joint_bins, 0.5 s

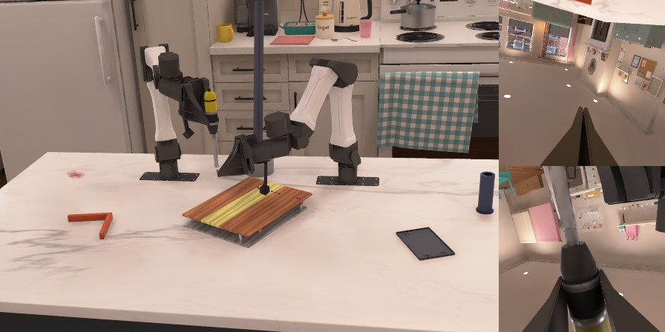R joints 27 -16 111 4 61 -5, 393 -44 1075, 56 82 -14, -83 56 -1, 32. L joints 32 4 133 -40 52 -3, 389 -28 918, 34 -94 -10, 94 34 -2, 1. Camera 2036 417 1634, -90 -20 -38, -19 98 -6

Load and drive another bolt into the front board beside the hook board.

128 128 128 128 128 128 93 119 134 120 130 117 146 0
